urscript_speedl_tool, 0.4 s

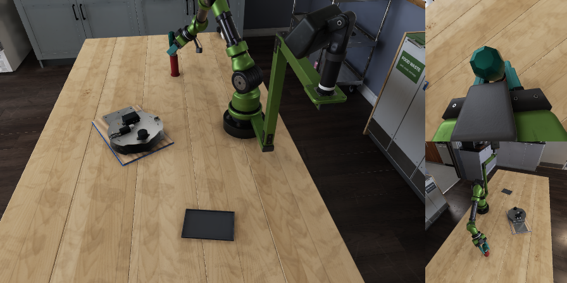R -199 633 1414, -65 71 27, 38 0 92, 38. Camera 765, 0 65 76, 100 0 0

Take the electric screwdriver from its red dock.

speedl(in_tool([0.072, 0.005, -0.076, 0.00, 0.00, 0.00]), a=5)
rq_move(179)
